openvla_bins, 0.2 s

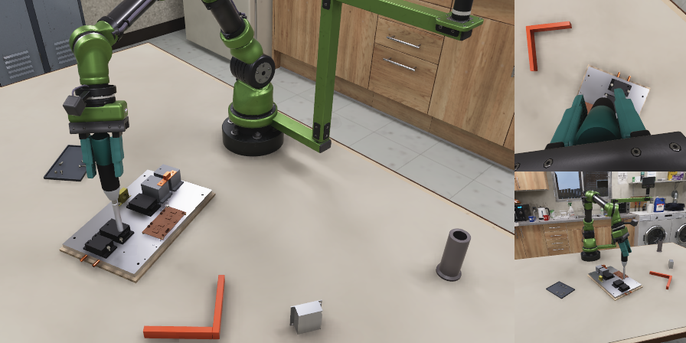R -279 -3 927, 3 96 27, -100 5 -6, 38. Camera 757, 0 -81 -59

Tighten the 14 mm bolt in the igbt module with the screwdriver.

127 136 131 128 128 128 4
